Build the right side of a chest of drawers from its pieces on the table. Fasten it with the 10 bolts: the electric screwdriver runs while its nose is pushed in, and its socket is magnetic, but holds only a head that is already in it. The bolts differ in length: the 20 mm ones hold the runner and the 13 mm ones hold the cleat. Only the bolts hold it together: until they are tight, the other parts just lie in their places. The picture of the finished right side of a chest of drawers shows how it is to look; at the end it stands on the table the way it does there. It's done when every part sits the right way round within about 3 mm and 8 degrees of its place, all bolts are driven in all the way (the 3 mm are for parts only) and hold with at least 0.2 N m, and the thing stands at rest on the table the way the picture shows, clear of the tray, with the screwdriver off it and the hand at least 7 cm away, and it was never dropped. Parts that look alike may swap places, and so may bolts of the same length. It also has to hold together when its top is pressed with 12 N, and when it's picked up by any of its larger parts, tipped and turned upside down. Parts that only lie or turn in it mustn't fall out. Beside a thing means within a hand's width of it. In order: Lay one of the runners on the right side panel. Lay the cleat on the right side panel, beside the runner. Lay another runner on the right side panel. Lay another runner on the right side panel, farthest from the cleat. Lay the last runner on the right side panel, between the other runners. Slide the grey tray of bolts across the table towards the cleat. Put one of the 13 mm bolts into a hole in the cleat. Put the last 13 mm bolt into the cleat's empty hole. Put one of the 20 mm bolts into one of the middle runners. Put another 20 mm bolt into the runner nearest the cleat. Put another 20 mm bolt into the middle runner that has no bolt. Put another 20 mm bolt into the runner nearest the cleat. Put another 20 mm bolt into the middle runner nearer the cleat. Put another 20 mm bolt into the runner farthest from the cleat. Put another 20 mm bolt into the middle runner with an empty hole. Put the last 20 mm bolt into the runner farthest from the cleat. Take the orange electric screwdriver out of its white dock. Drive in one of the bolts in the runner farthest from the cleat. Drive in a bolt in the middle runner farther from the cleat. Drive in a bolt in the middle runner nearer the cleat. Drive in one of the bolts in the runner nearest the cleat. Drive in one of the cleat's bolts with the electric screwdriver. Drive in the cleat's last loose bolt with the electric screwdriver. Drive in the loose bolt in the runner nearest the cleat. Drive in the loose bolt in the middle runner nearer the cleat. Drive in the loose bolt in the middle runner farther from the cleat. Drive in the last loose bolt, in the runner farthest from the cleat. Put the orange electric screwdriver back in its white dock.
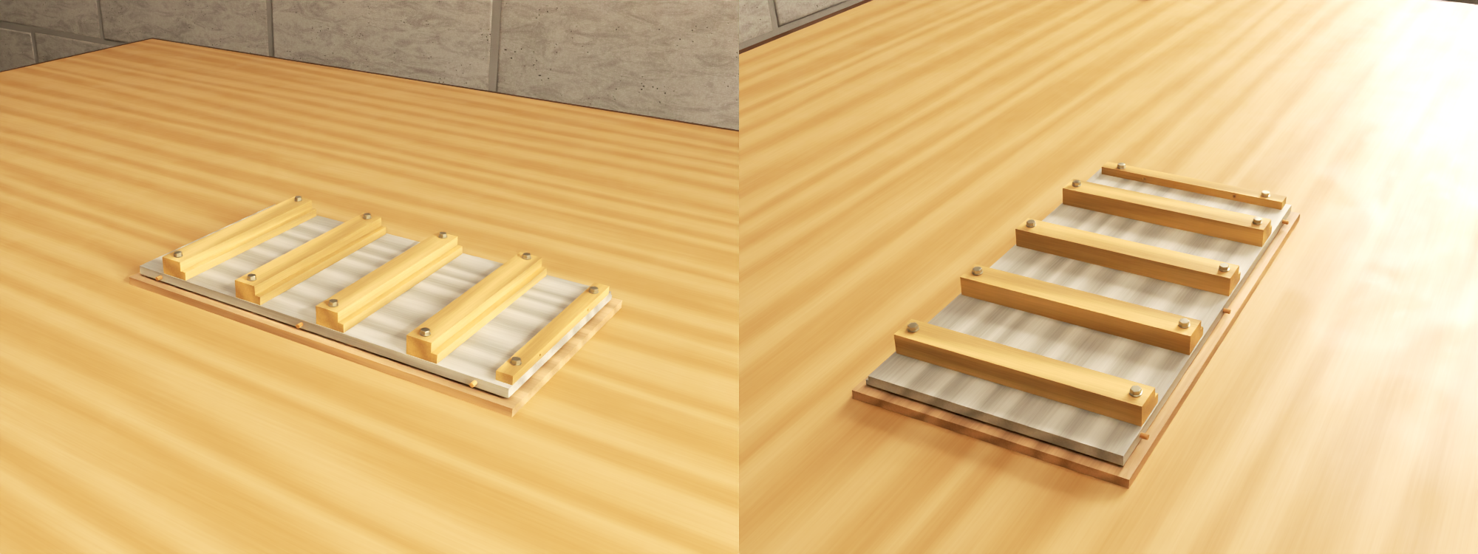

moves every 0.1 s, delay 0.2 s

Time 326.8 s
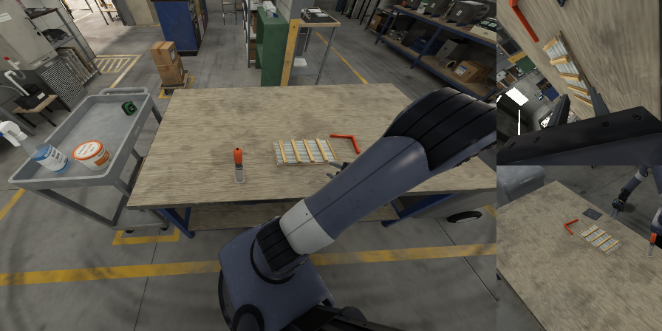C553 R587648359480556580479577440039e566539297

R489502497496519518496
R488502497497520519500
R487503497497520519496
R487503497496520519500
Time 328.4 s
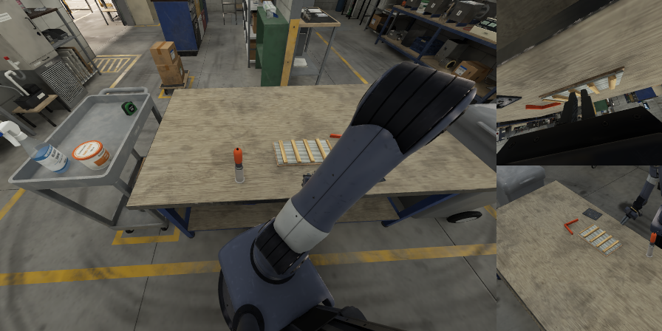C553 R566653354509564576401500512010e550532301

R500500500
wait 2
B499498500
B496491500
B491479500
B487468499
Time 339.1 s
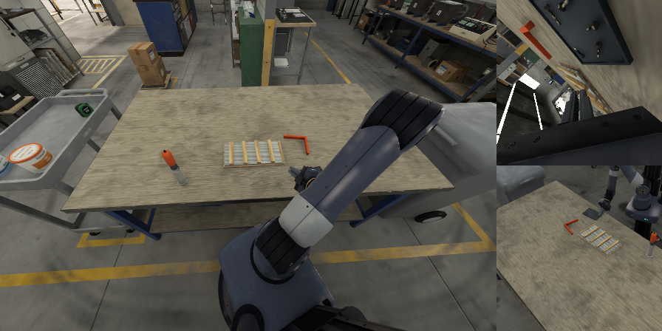C553 R548659364459539583476583449006e570552313

R498500512511481484500
R498500513511481485500
R499500513511481485500
R499500513511480484500
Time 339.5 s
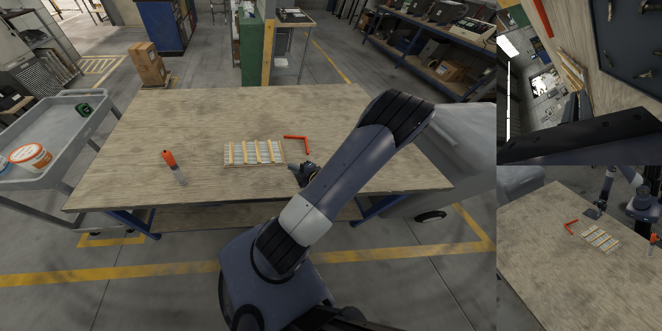C553 R547659369445538575511592462006e569553316

R499500513512480485500
R499500514512481486500
R499499514511481485500
R499499515511481485500
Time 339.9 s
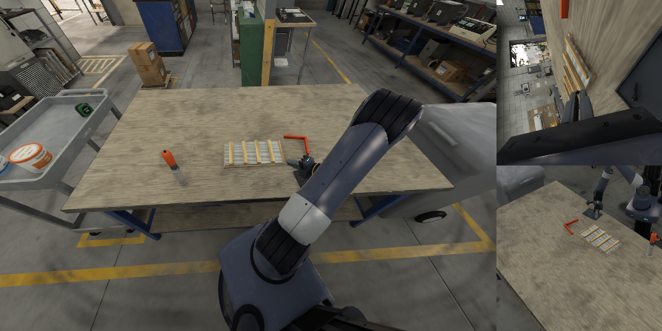C553 R547659374434540563541590486006e568555319

R499499515512480486500
R499499515512480487500
R499498515512480486500
R499498515512480486500
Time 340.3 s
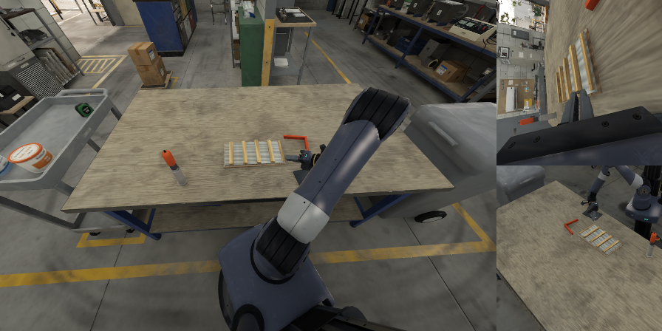C553 R546659381426546549559579516006e565556324

R499498515512479487500
R500498515511479487500
R499499515511479487500
R498501515511479488500
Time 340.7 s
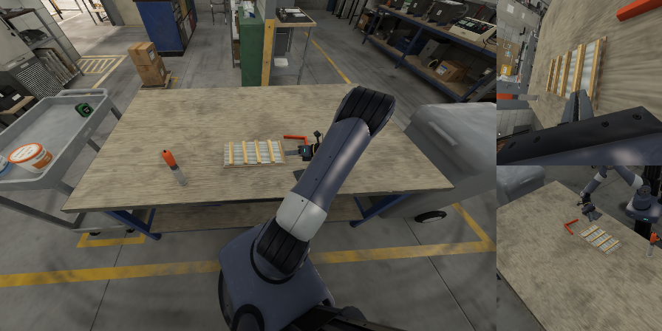C553 R546659388423554534564560548006e562558328

R498501516511479488500
R498499518511478487500
R498499518511479488500
R498499518510478489500
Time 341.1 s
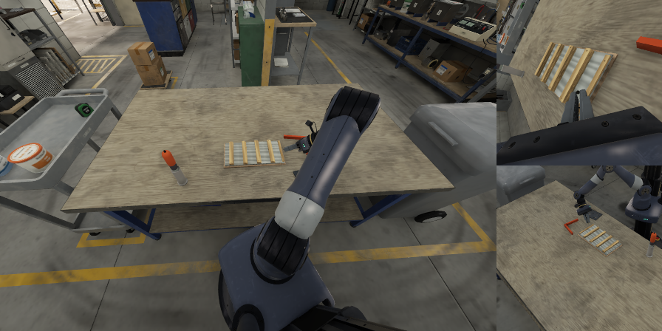C553 R546659395426564519552538576006e559560333

R498499519510477488500
R498499520509478488500
R498499522508478489500
R498500524508478489500
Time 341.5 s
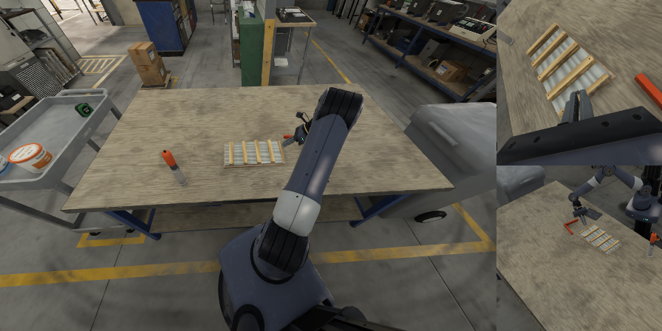C553 R545659403434575505528518594006e554564339

R497505523507481490500
R496508520505485492500
R498511512503491496500
R501512503
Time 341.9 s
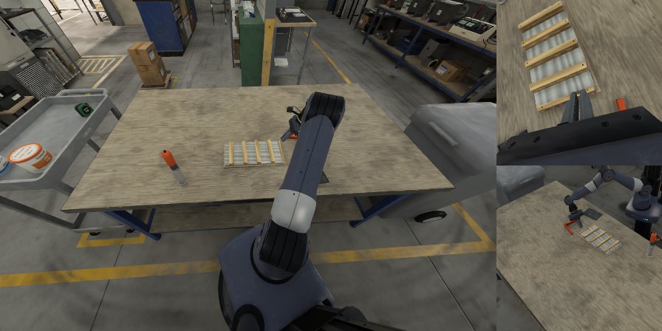C553 R545660413446584495500506600006e549570346

R501509500
hold
hold
hold
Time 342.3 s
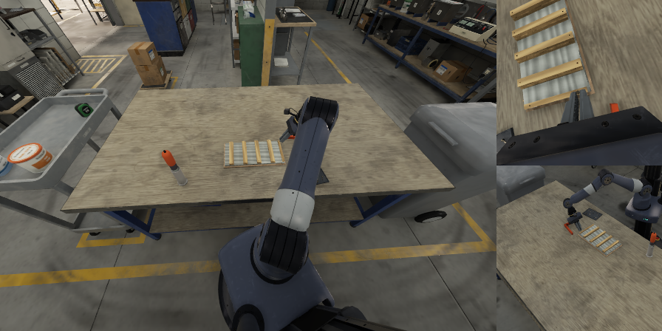C553 R544664416448585494495504600006e548575349

hold
hold
hold
hold
hold
hold
hold
hold
hold
hold
hold
R500499499
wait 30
R500500499501500499500
R499501499502500499500
R498501499502500499500
R498501499
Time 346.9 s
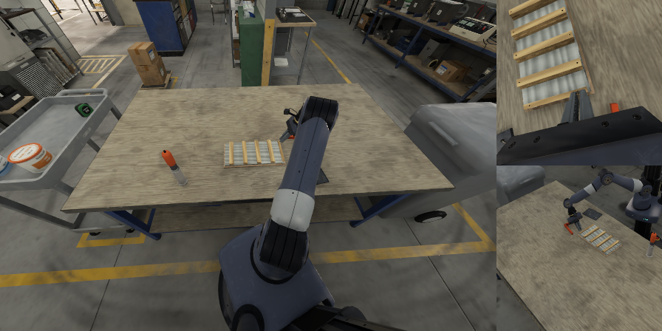C553 R545665415449586494495503600006e548575349

R499501500501500499500
R500501500
R500501499
hold
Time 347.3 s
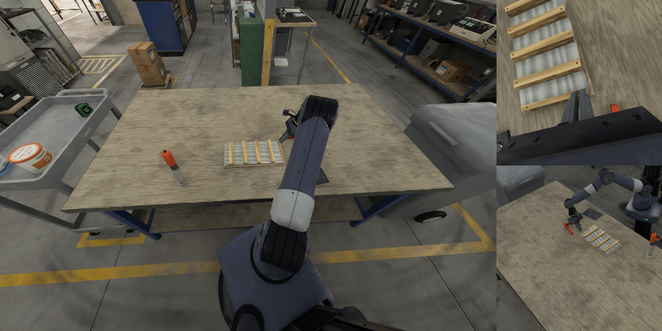C553 R544666416450587496495502600006e548574348

hold
R500500499
R500501499
hold
R499501499
